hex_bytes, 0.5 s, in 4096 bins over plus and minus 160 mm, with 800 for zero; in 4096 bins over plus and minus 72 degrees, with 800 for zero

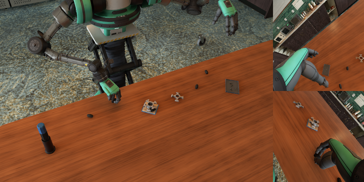R -107 1018 966, 0 100 0, 80 0 -61, 11, tips 16 35 123, 23 61 125, 6 62 125, -10 43 56, -22 42 51. L 442 667 1140, 0 100 0, -44 0 90, 96, tips 15 12 123, 21 -106 124, 4 -106 125, -13 -107 122, -28 -104 102. Base. Camera 1810, 1 70 71, 100 -2 0

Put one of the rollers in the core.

87C9945328678A1917FFF80180D7F88077E77F88017F17F6800800800800800800800800800800800800000800800800800800800800800800800800800800800800800800800
